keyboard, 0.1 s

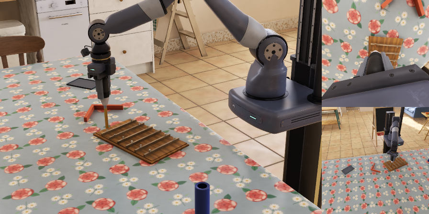R -219 607 1542, 0 100 0, 42 0 91, 36. Base. Camera 773, -1 40 92, 100 3 0

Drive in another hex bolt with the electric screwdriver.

> f1 x36
